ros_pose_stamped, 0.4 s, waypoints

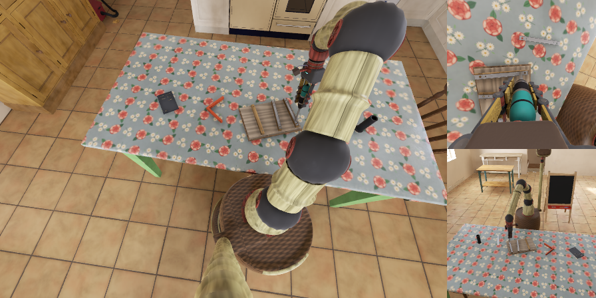R 452 -386 924, -26 2 -97, -96 7 26, 34. Base. Camera 33 168 1623, 38 -13 -91, -31 -95 0
pose: {position: {x: 0.4518, y: -0.3862, z: 0.9242}, orientation: {x: 0.675, y: -0.726, z: -0.097, w: 0.088}}
gripper: {position: 0.0337}
base: {forward: 0.0000, left: 0.0000, turn_left: 0.000}

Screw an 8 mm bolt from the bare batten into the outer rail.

pose: {position: {x: 0.4761, y: -0.3878, z: 0.9137}, orientation: {x: 0.667, y: -0.713, z: -0.161, w: 0.144}}
gripper: {position: 0.0000}
base: {forward: -0.0001, left: -0.0001, turn_left: 0.000}
